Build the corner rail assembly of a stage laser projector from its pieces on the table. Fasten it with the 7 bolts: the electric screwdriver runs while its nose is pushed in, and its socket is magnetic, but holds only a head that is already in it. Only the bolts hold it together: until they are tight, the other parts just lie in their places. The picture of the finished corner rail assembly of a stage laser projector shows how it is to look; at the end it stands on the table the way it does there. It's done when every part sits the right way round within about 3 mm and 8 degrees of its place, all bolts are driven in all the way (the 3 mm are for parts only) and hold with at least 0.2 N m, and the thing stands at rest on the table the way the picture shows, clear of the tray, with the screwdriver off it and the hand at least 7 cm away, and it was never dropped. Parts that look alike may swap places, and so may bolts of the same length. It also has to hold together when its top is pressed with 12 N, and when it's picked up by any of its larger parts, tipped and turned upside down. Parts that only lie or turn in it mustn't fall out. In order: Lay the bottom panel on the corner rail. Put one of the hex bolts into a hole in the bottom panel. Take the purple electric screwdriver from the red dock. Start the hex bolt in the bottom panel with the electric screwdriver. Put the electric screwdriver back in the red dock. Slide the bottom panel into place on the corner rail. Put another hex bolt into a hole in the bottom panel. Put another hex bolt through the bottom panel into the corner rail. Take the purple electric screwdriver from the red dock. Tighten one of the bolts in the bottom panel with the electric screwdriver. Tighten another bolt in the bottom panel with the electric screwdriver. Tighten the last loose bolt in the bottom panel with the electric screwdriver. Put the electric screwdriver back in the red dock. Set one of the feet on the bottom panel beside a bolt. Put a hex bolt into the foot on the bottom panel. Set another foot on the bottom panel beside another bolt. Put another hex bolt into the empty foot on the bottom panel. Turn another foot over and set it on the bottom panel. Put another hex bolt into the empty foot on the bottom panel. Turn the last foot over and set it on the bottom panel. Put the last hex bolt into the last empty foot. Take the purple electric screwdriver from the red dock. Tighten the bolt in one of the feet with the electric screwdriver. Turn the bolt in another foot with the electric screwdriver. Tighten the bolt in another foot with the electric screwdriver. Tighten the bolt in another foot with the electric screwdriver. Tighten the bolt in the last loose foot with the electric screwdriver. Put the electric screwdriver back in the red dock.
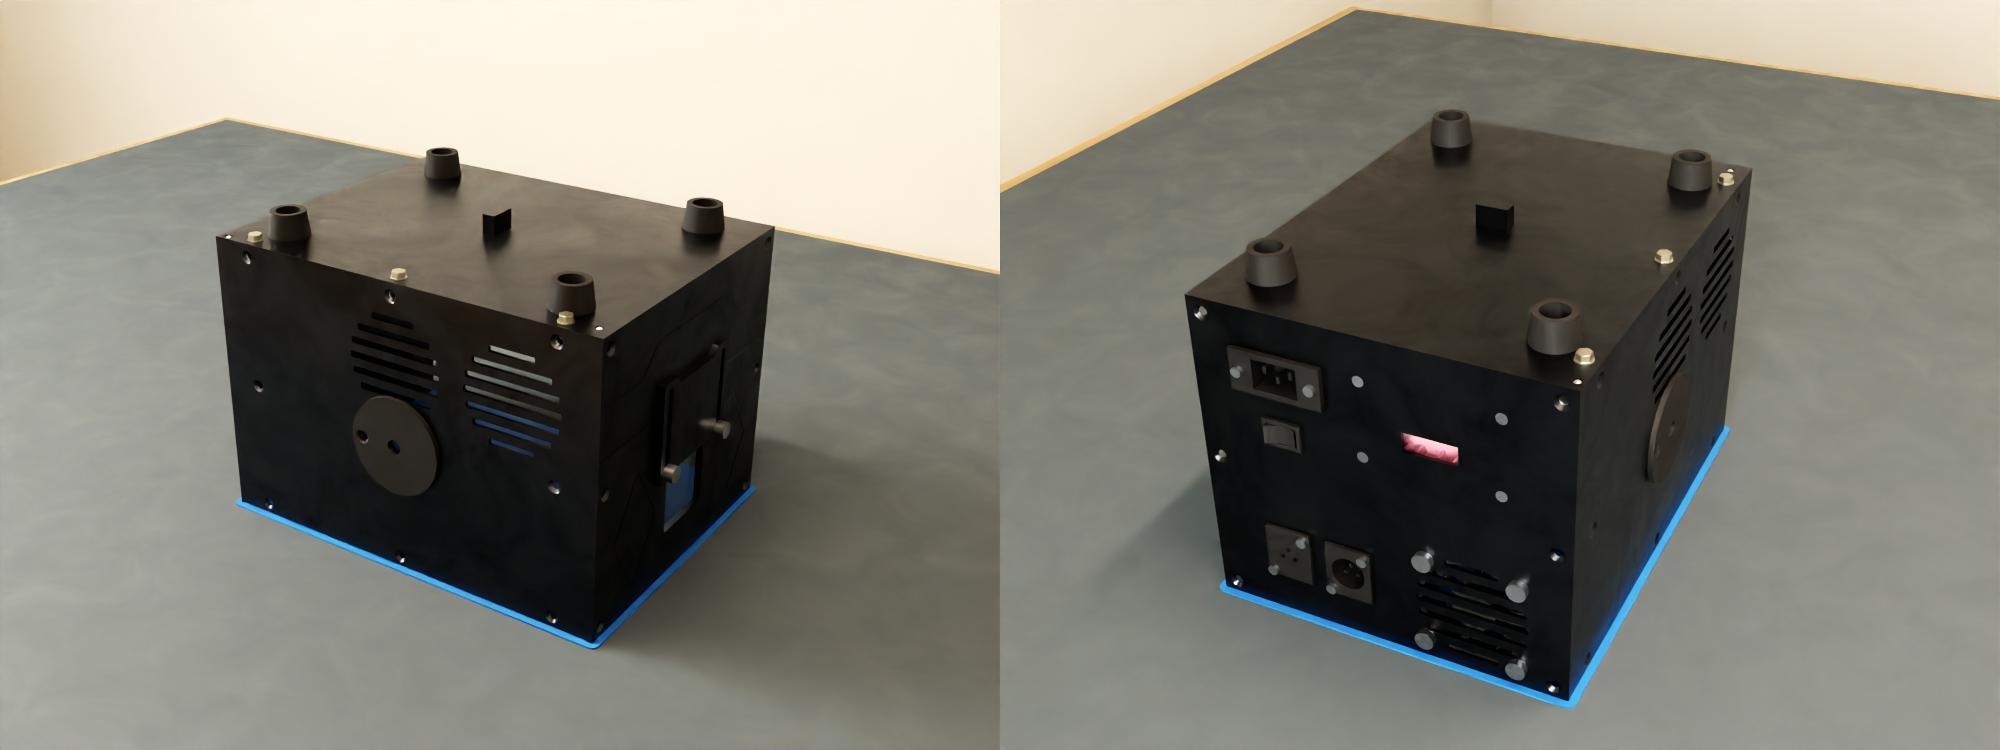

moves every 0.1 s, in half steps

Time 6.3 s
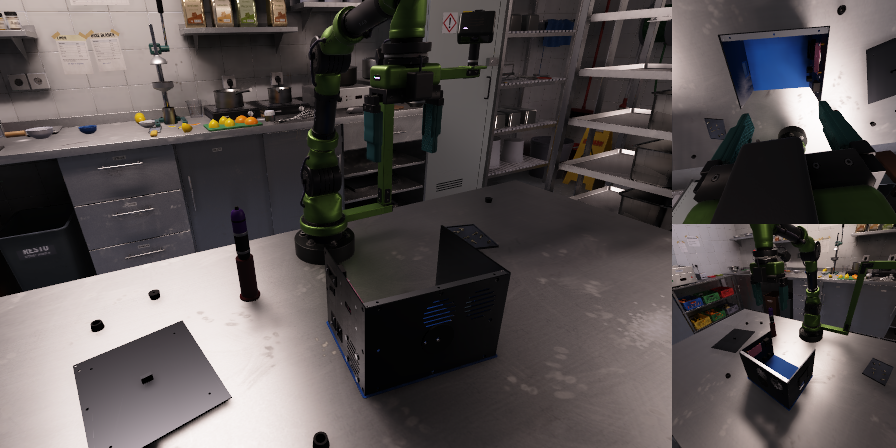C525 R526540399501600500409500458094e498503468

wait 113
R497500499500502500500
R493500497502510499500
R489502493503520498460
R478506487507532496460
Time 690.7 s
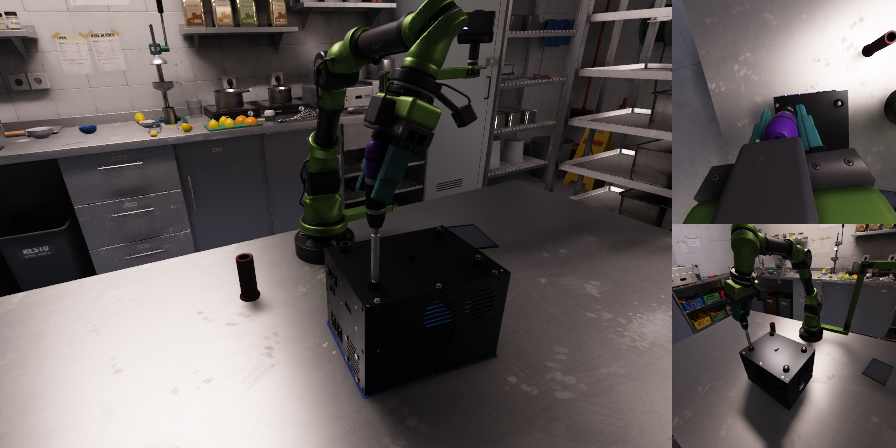C525 R511548374464592483461502592034e501510453

R500496500
R500494500
R500492500
hold
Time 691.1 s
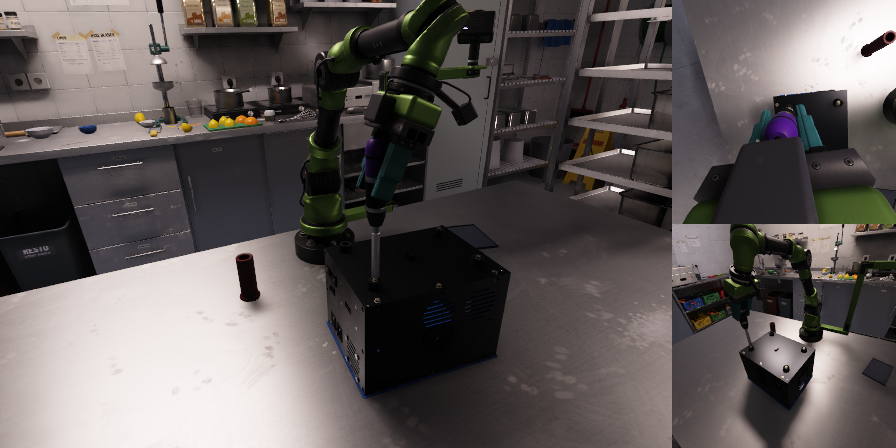C525 R511547374464592484461501592034e501510453

R500498500
R500502500
R501504502
R500504500
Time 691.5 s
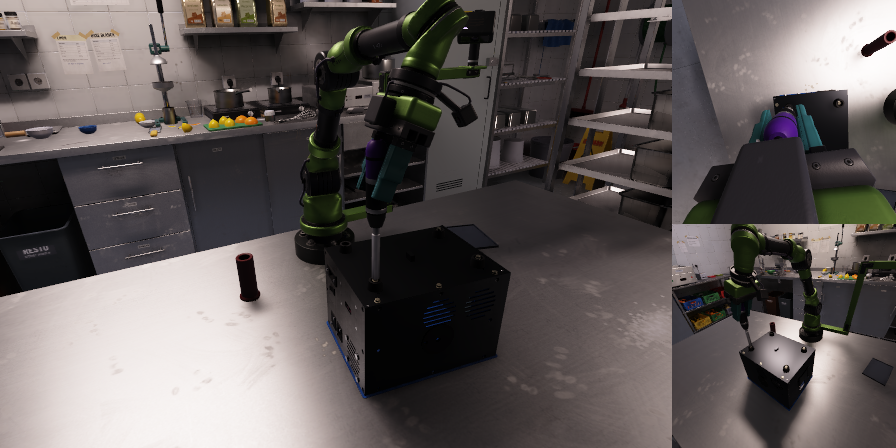C525 R512548374464592483461502592034e501510453

R500502500
hold
hold
hold
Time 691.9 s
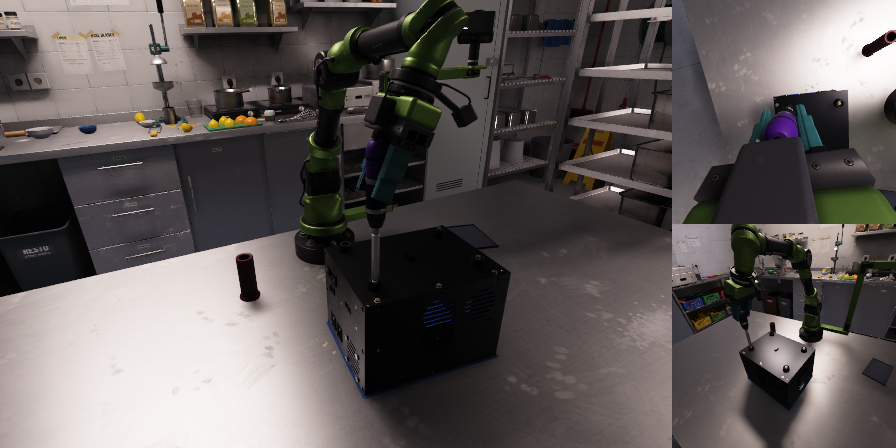C525 R512548374464592483461502592034e501510453

hold
hold
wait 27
R498500501
R500498500
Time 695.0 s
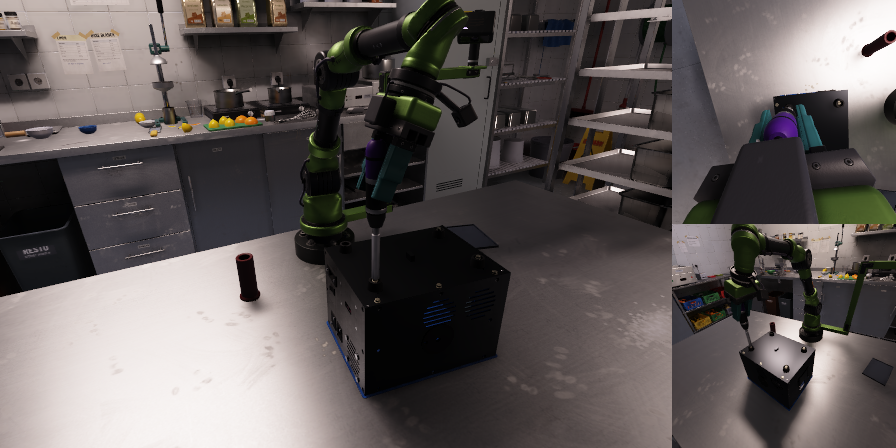C525 R512548374464592483461502592034e501510453

R498492501
R499486503
R500484507
R501484513
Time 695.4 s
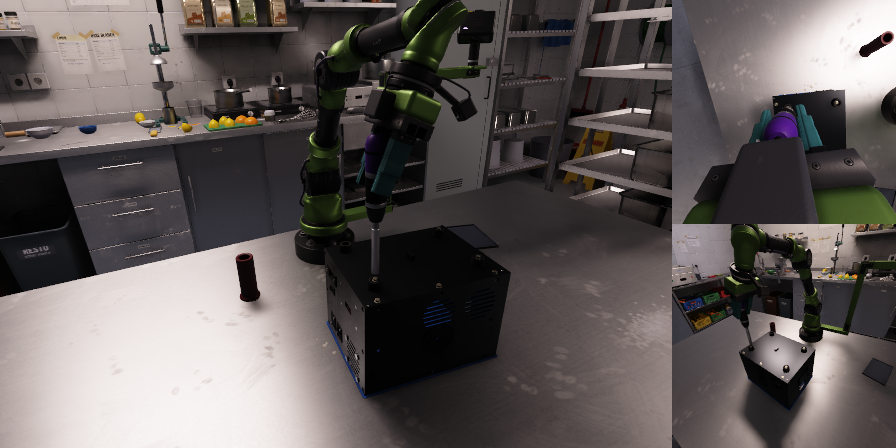C525 R512546375464592483461501592034e501510454

R500488519
R500492523499500498500
R502496522
R499498517
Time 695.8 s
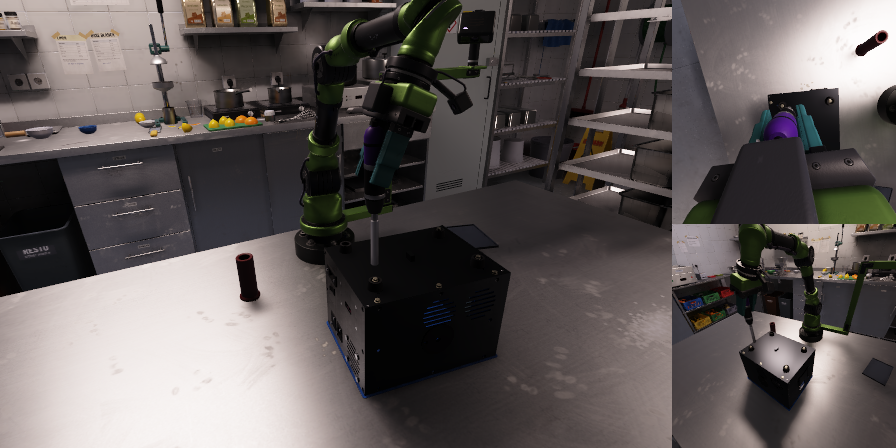C525 R511544379465592483461502592034e500507458

R500498512
hold
hold
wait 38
R502500499
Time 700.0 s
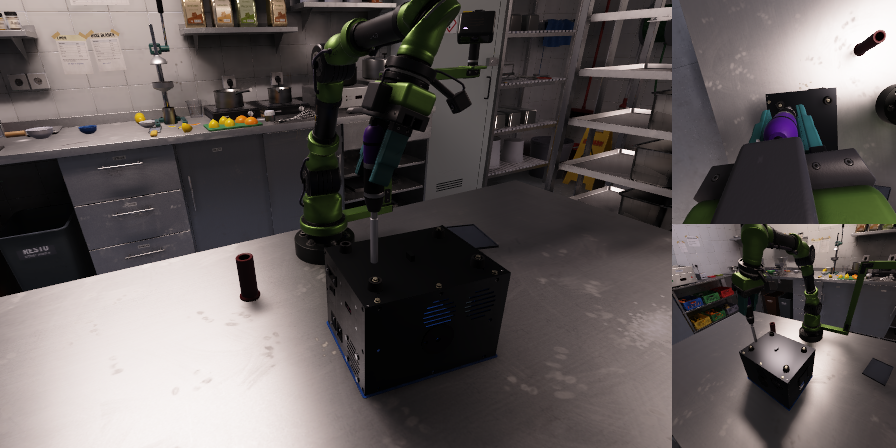C525 R511544381465592483461502592034e500507459

R500500496
R500502488
R498504478
R498506473
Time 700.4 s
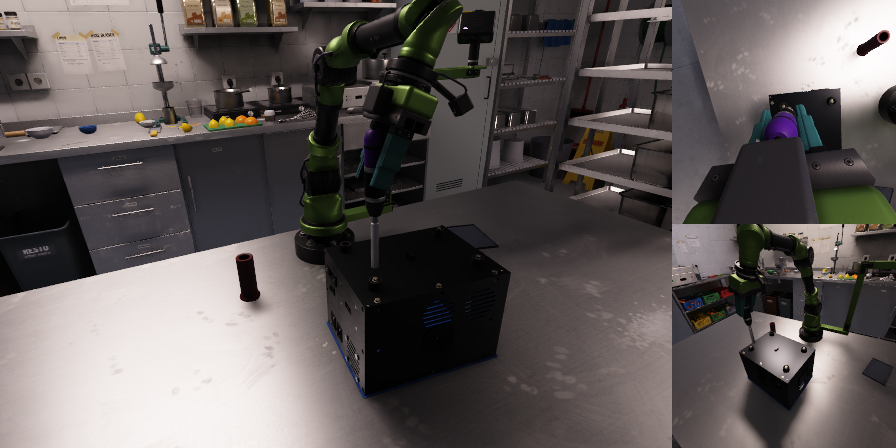C525 R511545378465592483461502592034e500508457

R497508476
R500508484
R499508491
R501508497
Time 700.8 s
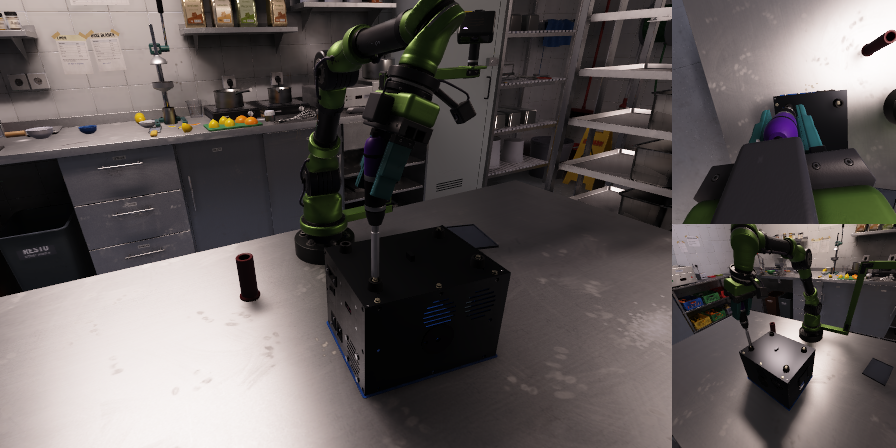C525 R511547374465592483461502592034e501510454

R500506500
R500504500
hold
hold
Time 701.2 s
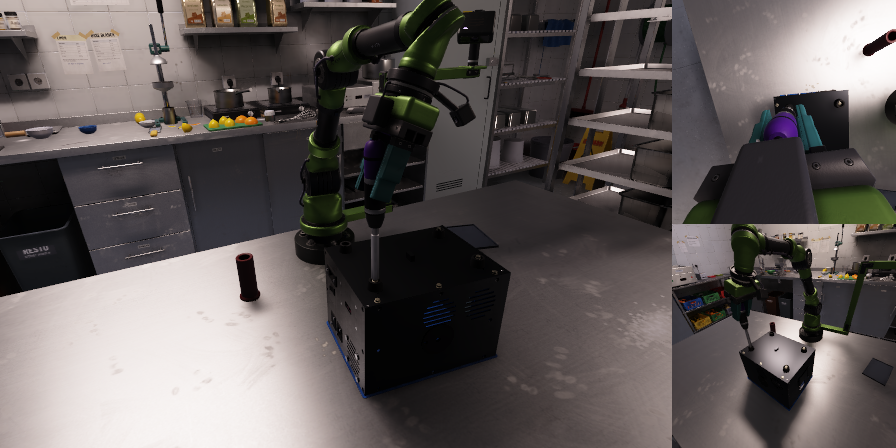C525 R511548374465592483461503592034e501510454

hold
hold
hold
hold
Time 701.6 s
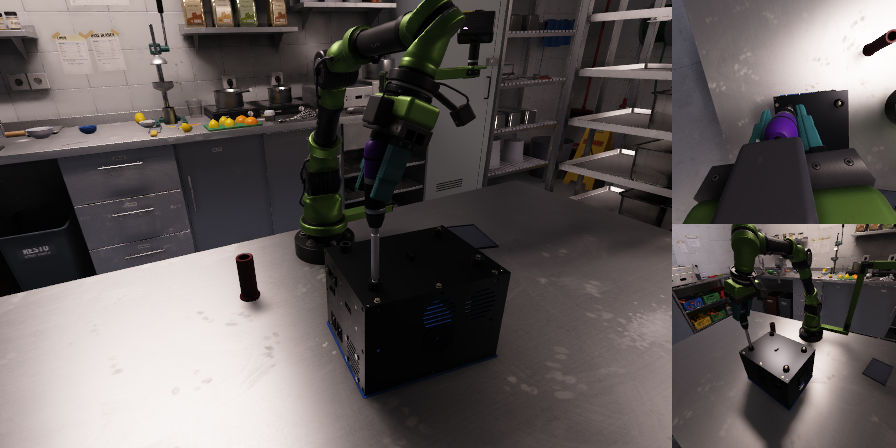C525 R511548374465592483461502592034e501510454

hold
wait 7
R500500500
R500496500
R500494500
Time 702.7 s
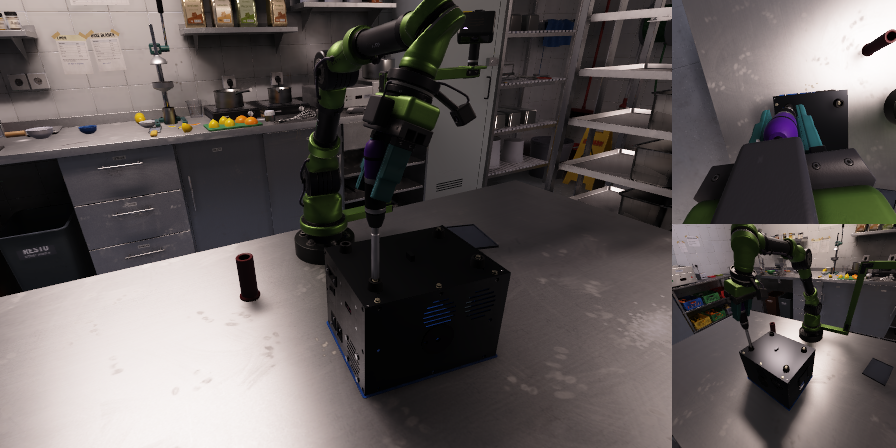C525 R511547375465592483461502592034e501510454

R500492500
hold
R500498500
R500502500
